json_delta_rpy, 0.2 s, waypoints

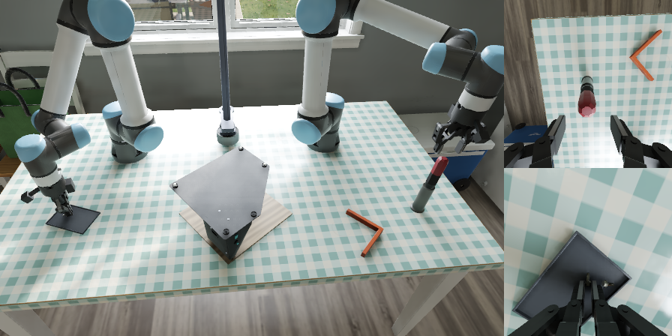R 391 -567 788, -1 0 -100, -95 -33 1, 8. L 469 662 1040, -1 -1 -100, -4 -100 1, 60. Camera 1165 -8 1638, -74 7 -67, 9 100 1

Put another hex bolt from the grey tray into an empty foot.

{"right": {"position": {"x": -0.2, "y": 0.1, "z": -1.9}, "rotation": {"roll": 0.1, "pitch": 0.1, "yaw": 0.0}, "grip": 0.06}, "left": {"position": {"x": 0.0, "y": 0.0, "z": 0.1}, "rotation": {"roll": 0.0, "pitch": -0.1, "yaw": 0.0}}}
